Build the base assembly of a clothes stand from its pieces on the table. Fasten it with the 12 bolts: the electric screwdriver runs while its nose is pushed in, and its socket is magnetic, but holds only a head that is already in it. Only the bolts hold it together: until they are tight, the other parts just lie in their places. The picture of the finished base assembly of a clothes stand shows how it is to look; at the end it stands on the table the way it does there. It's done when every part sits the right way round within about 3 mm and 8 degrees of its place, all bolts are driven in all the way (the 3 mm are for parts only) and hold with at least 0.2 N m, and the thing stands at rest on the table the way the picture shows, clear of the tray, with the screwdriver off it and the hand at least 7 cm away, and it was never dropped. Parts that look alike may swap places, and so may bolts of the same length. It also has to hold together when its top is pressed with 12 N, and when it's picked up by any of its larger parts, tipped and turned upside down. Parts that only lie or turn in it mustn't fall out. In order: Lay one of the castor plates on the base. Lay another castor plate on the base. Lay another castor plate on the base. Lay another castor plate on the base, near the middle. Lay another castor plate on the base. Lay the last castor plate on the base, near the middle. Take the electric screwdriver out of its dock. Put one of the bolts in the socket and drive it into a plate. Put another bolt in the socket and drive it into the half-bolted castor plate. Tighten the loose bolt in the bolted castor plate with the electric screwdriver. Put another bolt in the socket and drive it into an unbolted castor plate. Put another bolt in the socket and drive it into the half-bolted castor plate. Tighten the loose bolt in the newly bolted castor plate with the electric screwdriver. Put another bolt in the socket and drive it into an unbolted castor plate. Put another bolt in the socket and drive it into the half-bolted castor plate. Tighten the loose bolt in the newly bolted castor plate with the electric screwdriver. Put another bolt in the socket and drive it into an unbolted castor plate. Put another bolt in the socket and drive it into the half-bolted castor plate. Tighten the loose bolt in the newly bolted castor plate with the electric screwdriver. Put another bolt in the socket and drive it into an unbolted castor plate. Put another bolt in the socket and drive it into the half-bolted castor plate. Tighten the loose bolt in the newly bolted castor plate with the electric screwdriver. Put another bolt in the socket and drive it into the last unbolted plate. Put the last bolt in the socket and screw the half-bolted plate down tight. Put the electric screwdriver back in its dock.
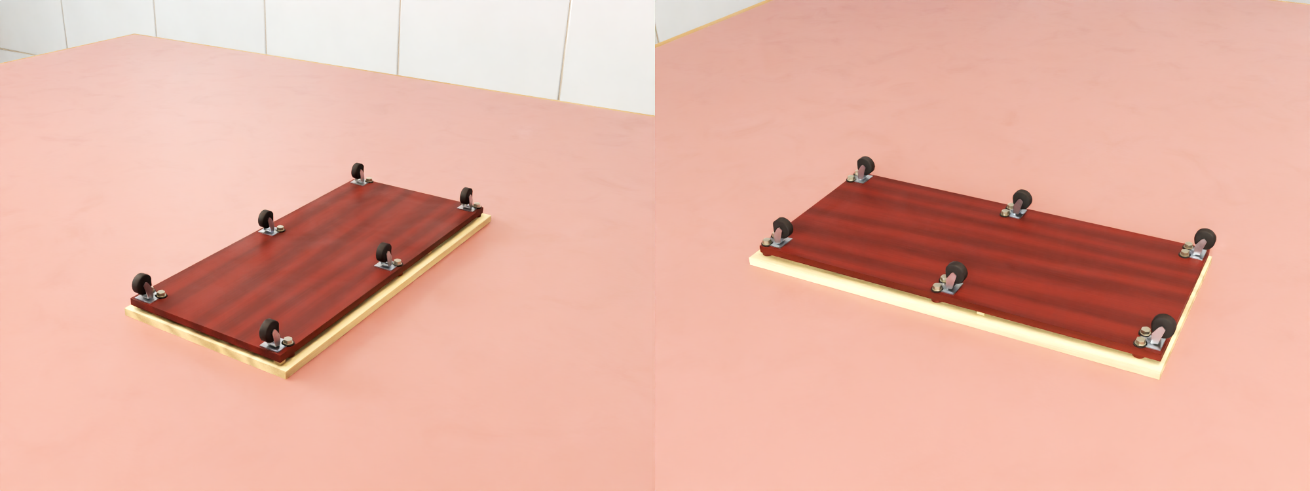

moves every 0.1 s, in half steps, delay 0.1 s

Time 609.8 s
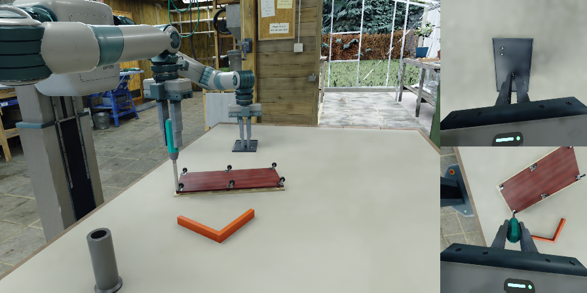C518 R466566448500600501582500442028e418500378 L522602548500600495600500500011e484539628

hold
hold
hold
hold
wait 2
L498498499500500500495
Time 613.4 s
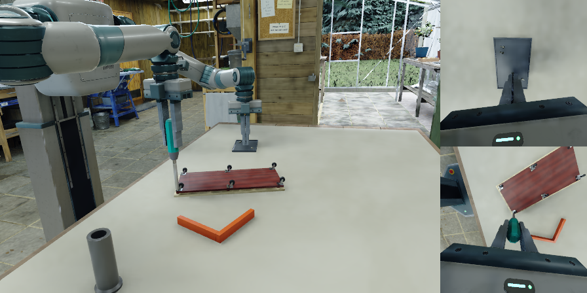C518 R466566448500600500582500442028e418500378 L522596547499600493600502501002e486536628

R498508501 L473460394452474523500
R498508501 L468474366442462535500
R498508501 L466480353440448543500e477558466
L466482353445434553500
R499506502 L464482360457422562500
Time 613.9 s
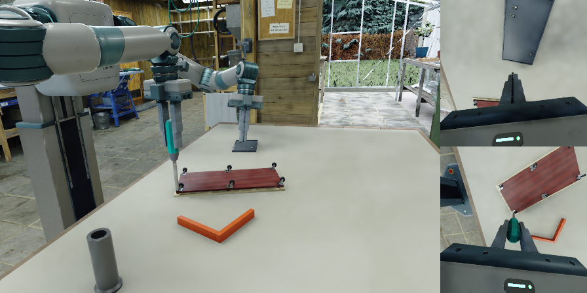C518 R466566448500600500582500442028e418501379 L517590525485590460595524519002e483544623

R501506502499500502500 L464484373471414571500
R503506505496500505500 L467484386484412577500
R504504507494500507500 L470486397493412581500
R506504508493500508500 L473488407501414584500
R506504508493500508500 L477490414508414586500
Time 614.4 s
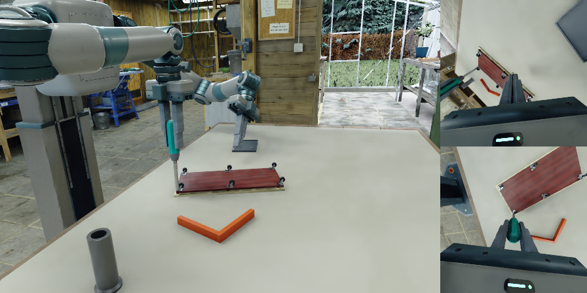C518 R467567449498600498582501442028e422501381 L511587501477572435549566556002e478556612

R506504508493500508500 L477490420514416587500
R503504505 L482490426518418589500
L485490431520418589500
R499506502 L486490433522420588500
L486492433524422588500
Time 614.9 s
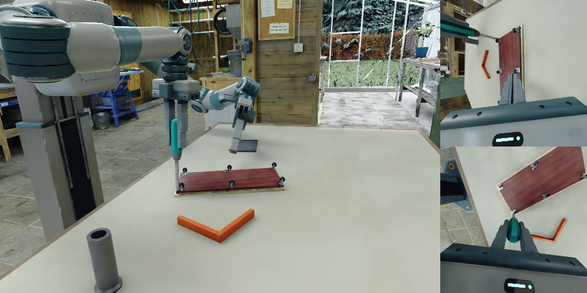C518 R468567450494600495581502442028e426500383 L507585486475565428470565569002e476561601

L484492435524422588500
R498506501 L484496439524424588500
L484500441524430582500
R498506501 L483508443521440571500
L482522447515458550500
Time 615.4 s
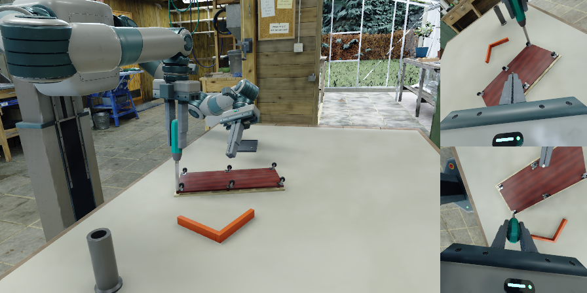C518 R469567450493600494581502442028e426500384 L505585473475562426413519546002e474565589

L482534453510474530500
R498508501 L484542462
L486542471
L490538483499498502500
L494530492
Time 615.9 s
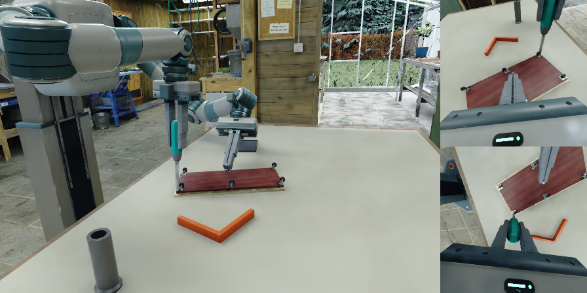C518 R469567450493600494581502442028e426501384 L502592465475562426405500533002e470568583

L498522499
L499516502
L501514502
L500512500
L500508500
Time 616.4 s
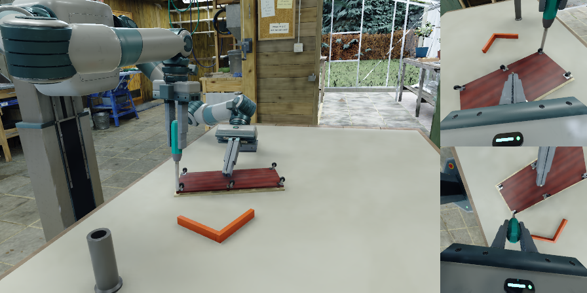C518 R469567450493600494582502442028e426501384 L501596465475561425405500532002e469569582

L499508502
L501508502
L499510502
hold
hold
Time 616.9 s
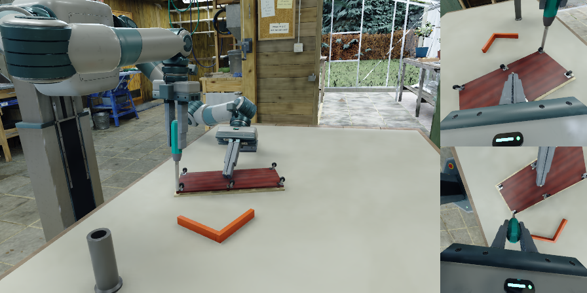C518 R468567450494600494581502442028e426501384 L501597464474561425405500533002e469570582

hold
hold
hold
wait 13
R496502499502500499500
R495498496503500497500
